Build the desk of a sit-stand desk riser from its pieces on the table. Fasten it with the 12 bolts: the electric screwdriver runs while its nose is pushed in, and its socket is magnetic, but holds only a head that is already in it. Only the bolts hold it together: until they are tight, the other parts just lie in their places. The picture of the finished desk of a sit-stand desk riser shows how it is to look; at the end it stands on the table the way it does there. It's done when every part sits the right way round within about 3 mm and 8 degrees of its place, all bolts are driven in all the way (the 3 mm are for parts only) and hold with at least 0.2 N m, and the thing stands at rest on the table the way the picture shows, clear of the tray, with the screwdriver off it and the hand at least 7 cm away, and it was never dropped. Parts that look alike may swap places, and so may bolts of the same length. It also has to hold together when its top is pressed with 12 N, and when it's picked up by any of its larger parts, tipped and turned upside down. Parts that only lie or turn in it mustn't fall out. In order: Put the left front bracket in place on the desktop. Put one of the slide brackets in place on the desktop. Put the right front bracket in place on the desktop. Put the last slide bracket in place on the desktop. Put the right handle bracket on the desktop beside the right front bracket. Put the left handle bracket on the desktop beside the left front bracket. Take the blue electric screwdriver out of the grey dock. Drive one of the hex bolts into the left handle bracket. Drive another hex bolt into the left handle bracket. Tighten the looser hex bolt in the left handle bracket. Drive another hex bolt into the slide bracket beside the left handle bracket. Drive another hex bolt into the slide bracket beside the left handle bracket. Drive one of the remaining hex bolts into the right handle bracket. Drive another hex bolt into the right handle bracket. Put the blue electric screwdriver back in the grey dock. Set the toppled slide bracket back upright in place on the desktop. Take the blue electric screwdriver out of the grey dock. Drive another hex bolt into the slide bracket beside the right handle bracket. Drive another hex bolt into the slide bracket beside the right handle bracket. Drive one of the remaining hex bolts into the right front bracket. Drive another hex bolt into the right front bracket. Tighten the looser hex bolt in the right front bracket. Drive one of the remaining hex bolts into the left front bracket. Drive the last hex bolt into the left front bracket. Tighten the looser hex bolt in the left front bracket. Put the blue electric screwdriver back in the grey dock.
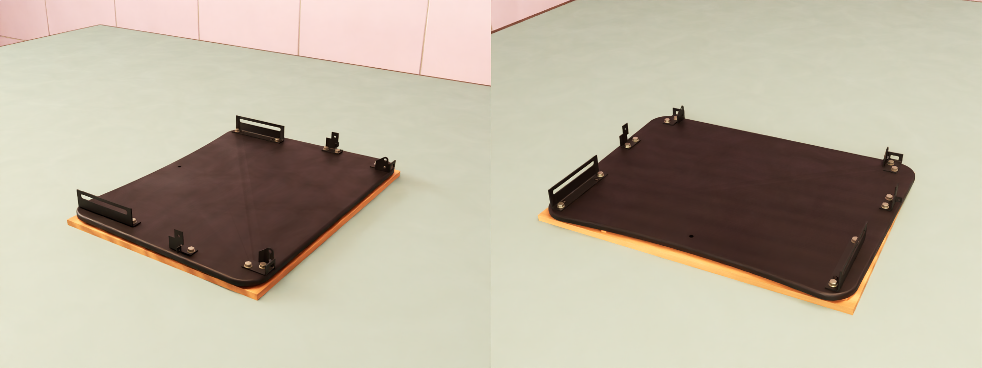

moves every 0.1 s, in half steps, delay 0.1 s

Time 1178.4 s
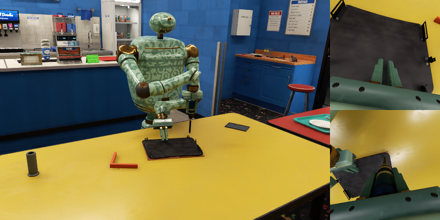C518 R543622626501600499598500519036e476586607 L508659607516570430402500478011e555613689

hold
hold
hold
hold
hold
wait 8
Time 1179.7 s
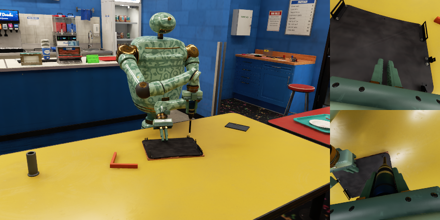C518 R543622626501600499598500519036e476586607 L508659607516570430402500478011e555613689

hold
hold
hold
hold
hold
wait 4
